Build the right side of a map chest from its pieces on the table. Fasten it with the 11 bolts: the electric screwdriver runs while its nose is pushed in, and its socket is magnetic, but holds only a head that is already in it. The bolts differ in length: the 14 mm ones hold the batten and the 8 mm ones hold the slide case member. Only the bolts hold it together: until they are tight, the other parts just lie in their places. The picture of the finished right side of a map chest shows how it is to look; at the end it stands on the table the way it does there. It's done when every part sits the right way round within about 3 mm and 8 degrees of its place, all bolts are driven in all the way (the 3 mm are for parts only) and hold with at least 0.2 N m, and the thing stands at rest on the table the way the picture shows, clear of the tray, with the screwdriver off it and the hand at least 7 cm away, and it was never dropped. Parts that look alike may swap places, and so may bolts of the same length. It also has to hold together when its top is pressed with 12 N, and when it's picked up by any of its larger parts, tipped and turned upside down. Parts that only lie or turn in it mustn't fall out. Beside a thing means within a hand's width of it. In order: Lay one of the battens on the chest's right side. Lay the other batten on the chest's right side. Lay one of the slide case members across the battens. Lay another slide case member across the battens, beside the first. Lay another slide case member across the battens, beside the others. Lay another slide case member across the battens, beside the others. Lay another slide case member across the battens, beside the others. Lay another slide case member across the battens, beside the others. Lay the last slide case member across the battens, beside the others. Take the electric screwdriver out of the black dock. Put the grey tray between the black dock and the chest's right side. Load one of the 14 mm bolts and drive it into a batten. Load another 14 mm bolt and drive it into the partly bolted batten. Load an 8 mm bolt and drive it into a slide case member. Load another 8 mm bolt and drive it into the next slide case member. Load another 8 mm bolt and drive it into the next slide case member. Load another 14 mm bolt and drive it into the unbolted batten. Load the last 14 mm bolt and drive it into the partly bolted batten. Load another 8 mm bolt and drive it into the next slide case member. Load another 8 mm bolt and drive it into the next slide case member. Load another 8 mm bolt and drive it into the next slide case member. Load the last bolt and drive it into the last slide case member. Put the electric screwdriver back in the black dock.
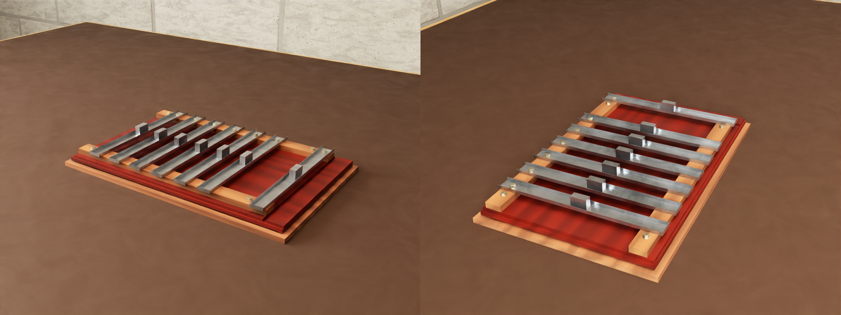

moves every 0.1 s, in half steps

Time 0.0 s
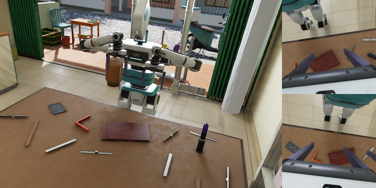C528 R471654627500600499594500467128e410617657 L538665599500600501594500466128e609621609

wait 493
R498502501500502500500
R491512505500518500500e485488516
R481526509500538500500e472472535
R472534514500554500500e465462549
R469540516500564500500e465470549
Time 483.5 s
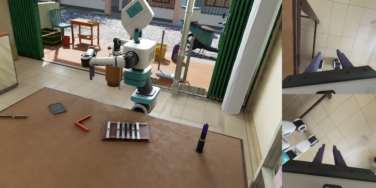C528 R456700773500600500457500590034e505651827 L405711721499600500504500600066e411644646

B564500501
B566500501
B569500500
B571500500
B572500500
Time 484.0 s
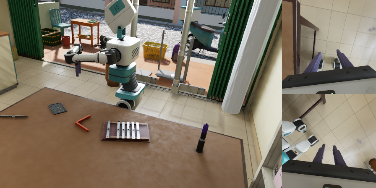C528 R421700786500600500457500590034e470651839 L370711733499600500503500600066e376644658

B572500500
B571500500
B571500500
B570500500
B568500500
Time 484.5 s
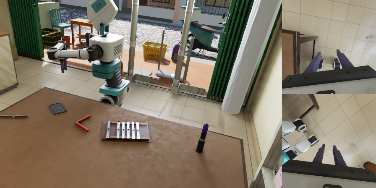C528 R383700799500600500457500590034e433651852 L333711746499600500503500600066e339644671

B565500500
B563500500
B559500500
B555500500
B551500501
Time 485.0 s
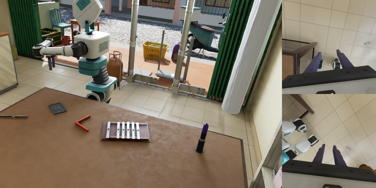C528 R351700810500600500457500590034e401651864 L301711758499600500503500600066e307644683

B546500501
B540500500
B535500500
B529500500
B523500500
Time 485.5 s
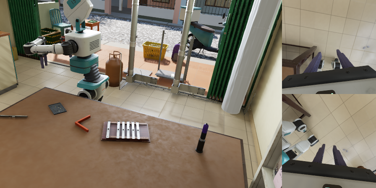C528 R331700817500600500457500590034e380651871 L280711765499600500503500600066e287644690

B517500500
B510500500
B504500501
R497500497 L500498494 B500500509
R488500489500496500500 L497500481500496500500 B500500524
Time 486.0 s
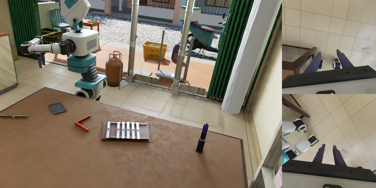C528 R325700818500600500456500590034e374651872 L276711765499600500502500600066e282644690

R475500477500490500500 L491500463500490500500 B500500541
R467500468500488500500 L491502450500488500500 B500500555
R471498467500488500500 L495500449500488500500 B500500563
R479498473500490500500 L500500460500490500500 B501500565
R490500485501494502500 L502500477 B501500562
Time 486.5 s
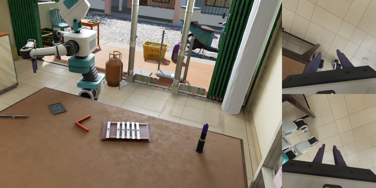C528 R305700795500600500431500572034e338653859 L273711729499600500472500596066e297644658

R499500498 L500500497 B500500554
R506500510500504500500 L499500514500502500500 B500500542
R514500525500508500500 L496500532500508500500 B500500527
R517502538498512501500 L491500545499512498500
R520500541498512501500 L492498552499512498500
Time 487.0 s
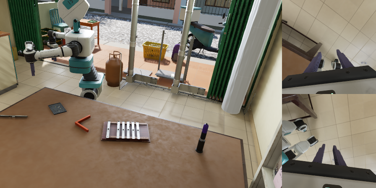C528 R300700787500600500425499566034e326652855 L274712718500600500464500593066e307644651

R519500534500510500500 L494498545500510500500
R512500516 L495500525
R504500505499502498500 L497502508501502502500
hold
hold
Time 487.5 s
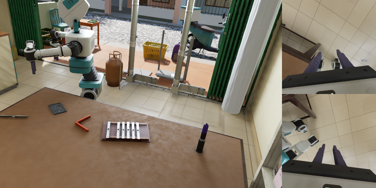C528 R303700792500600499428500569034e331651859 L273711725499600500469500595066e305644657

hold
hold
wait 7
L500500497
L503502470500502500500
L507502438
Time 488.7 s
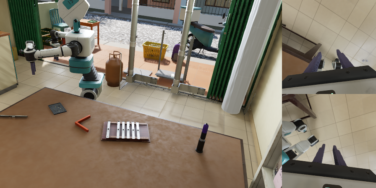C528 R303700792500600499428500569034e331651859 L274712720499600500469500595066e306644654

L512504413500504500500
L517504403500506500500
L518506399
L518508399499504498500
L517510398499506498500
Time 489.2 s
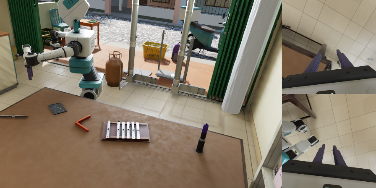C528 R303700792500600499428500569034e331651859 L278713693499600500473499596066e318644632

L516510396499506498500
L517508398499504498500
L518508399499504498500
L518508399499506498500
L516508399
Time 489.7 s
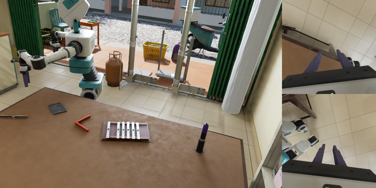C528 R303700792500600499428500569034e331651859 L283716665499600500478500598066e336643615

L514506400500504500500
L514504400500506500500
L514504400
L513504399499504498500
L513506399499506498500
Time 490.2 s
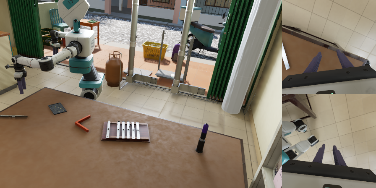C528 R303700792500600499428500569034e331651859 L287717637500600500483500599066e353641606

L514506398
L516508396498504501500
L516508396498506501500
L517508398
L519506396499504498500
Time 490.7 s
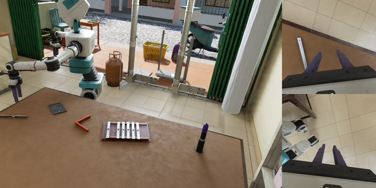C528 R303700792500600499428500569034e331651859 L291719609500600500487500599066e364639603

L517506398499506498500
L516504399498506501500
L514504400498504501500
L515506402498504501500
L513506417
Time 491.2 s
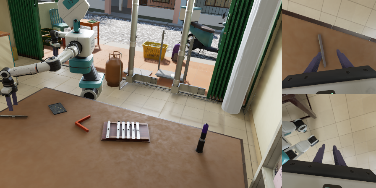C528 R303700792500600500428500569034e331651859 L295720582499600500492499600066e366639602

L512504437497504500500
L507502465
hold
L499500498
hold
hold
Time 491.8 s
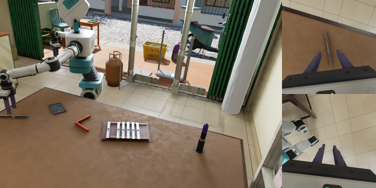C528 R303700792500600500428500569034e331651859 L296721575500600499493501600066e365639602

hold
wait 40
L497504500500500500492
L489512499
L480522499
L472532498500498500492
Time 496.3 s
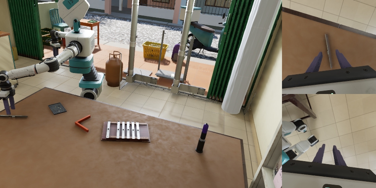C528 R303700792500600500428500569034e331651859 L294723575500600499493500600058e362641603

L470536497500498500492
L476536497500500500492
L483534499500500500492
L493530498500500500492
L499524498498500501492
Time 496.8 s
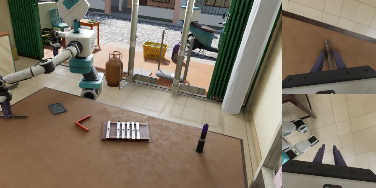C528 R303700792500600500428500569034e331651859 L289733574500600500492500600039e353646606

L500512500498500501492
L500504500500500500496
hold
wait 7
L500502500500500500492
hold
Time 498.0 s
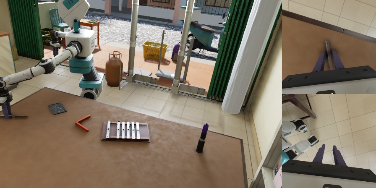C528 R303700792500600500428500569034e331651859 L289734574500600500492500600030e353646606

hold
hold
hold
L500502500500500500492
hold
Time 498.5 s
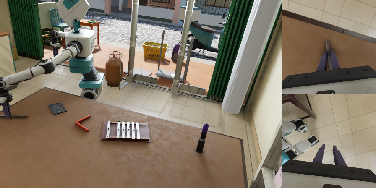C528 R303700792500600500428500569034e331651859 L289734574500600500492500600014e353646606

L500502500500500500494
hold
L501502502500500500497
hold
hold
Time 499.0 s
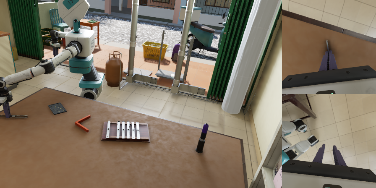C528 R303700792500600500428500569034e331651859 L289734574499600499492500600003e354646606

hold
L500502500500500500497
hold
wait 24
R497498497497500497500 L500488500
R493496492495498497504 L500468500
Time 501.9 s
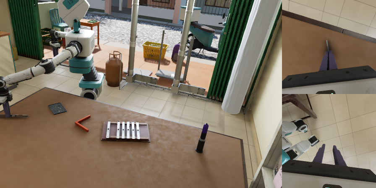C528 R302700791501600498428502569034e331651859 L289732574499600499492500600003e354646606

R492494491492498497500 L500448500
R492494491490498495500 L498438504502502499500
R491494489491498492500 L494442529501512502500
R488492486488498492500 L489454557501522504500
R487490485488498492500 L486468581501532507500
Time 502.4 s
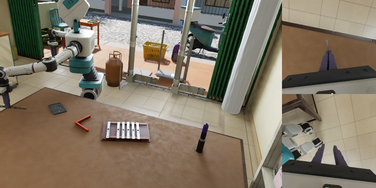C528 R300698788507599489427513567038e330652859 L287718583497600500504500600003e359641604

R487490485486496491500 L485478595502538509500
R486490483485496492500 L484482601502540509500
R484490482485498492504 L486484602501540510500
R484490482485498492500 L484486604501540510500
R486488483484496490500 L484486604501540510500
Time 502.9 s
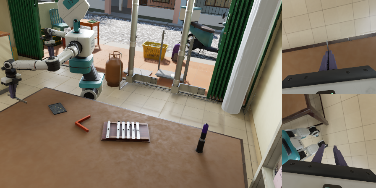C528 R296695783516595475427529562038e329653857 L283713611488599502541503591003e365639602

R487488485484496490500 L483488602499540511500
R486490483485498492505 L484488604499540511500
R486488481485498492500 L484486604498540510500
R484488482485496492500 L486482602496540511500e476500505
R484488485485496492500 L487482601495540512500
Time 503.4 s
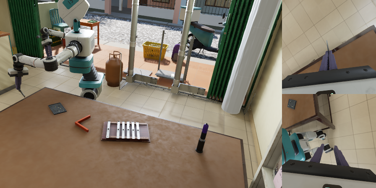C528 R291691779526589462428544554044e326654854 L278709639478598505571512569003e361639603

R487488485485498492500 L491486603495540512500
R488488484485498492500 L494488603494538511500
R486486483484498490500 L495486605494538511500
R486486483484498490500 L497482606492540512500e448504519
R487488485485498492504 L497482606492540512500
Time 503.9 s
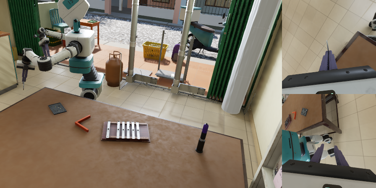C528 R288688774534580450431558544044e323656850 L277705668470595507589526537003e350642607

R486486483485498492500 L501482602491538514500
R484486485483498493500 L508482601491538514500
R484486485483498493500 L510482600489538512500
R485486486485498492500 L510484600488538513500
R485486486485498492500 L511486601488538513500
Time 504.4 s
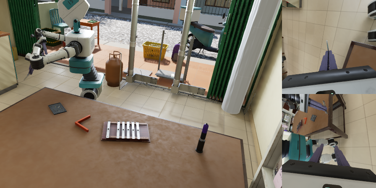C528 R284684770541568440435569533048e320658846 L279700697461592510592539499003e332644617

R487486485485498492500 L517488602488536513500e427498566
R487488485486498493500 L518486601486536515500
R488490486486498493500 L517486599486536515500
R488490486488498495500 L514484599485536513500
R490490488488498495504 L513484600483536514500
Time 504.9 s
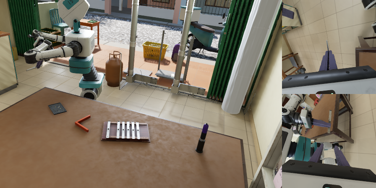C528 R280681766547557433439576522048e316659840 L284696724453587512579548463003e313643639

R489490491490500495500 L516484600483536514500
R491492492492500497500 L518484601483534514500
R493492492492500497500 L519484598483532514500
R492494494492500497505 L517482596483532514500
R492496494495500497500 L515484582486528512500
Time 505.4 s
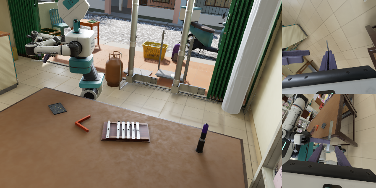C528 R278679765549549428442580516053e314660837 L289692751445583514556549433003e302637668

R495494494495500497497 L511488562489520509500
R498496494 L506494534494512505500
L503498513498504501500
hold
hold
hold
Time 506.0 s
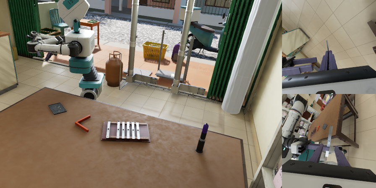C528 R277678764550548427443581514050e314660835 L290691758444581515550548428003e301635678

hold
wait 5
R500500503 L498498501 B500500495
R503500513500502500500 L501498510500502500500 B500500482
R508500530500506500500 L505500527500508500500 B500500465
R512500548498512501500 L510500542498512501500 B500500450
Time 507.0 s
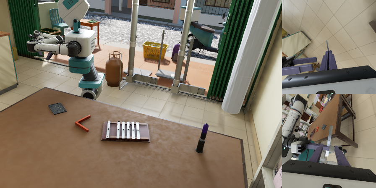C528 R280678773544548424444581519050e321660842 L292691766445581519544548424003e298635684

R515500551498514501500 L514500544498512501500 B500500440
R517498541500510500500 L516500537500510500500 B500500435
R513498524499506498500 L510500523500508500500 B500500436
B500500442
R496500493500498500500 L496500493502498499500 B500500453
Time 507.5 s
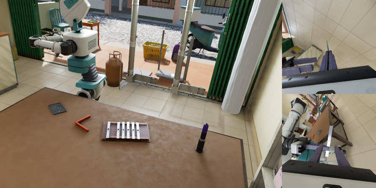C528 R296678806518547414453581535050e357662863 L305691795453582534518547413003e290635713

R486500478502492499500 L487500479502494499500 B500500468
R476500463502488499500 L480500467500490500500 B500500485
R469502455500488500500 L474500461500488500500
R473500460500488500500 L477500464500488500500
R483500475500492500500 L486500478500492500500
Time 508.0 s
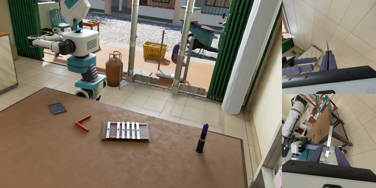C528 R294678803521547414452581533050e353660857 L303691792453581534520547414003e286635713

R492500488 L494500490
L499500496498498501500
hold
hold
hold
hold
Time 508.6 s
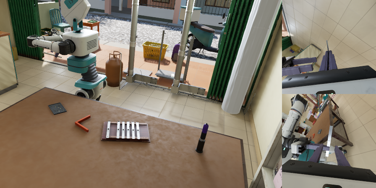C528 R293678801522547415451581532050e351660856 L302691791452581532522547415003e286634712

L500500500
hold
B497500500
B492500500
B485500500
B479500500
B472500499
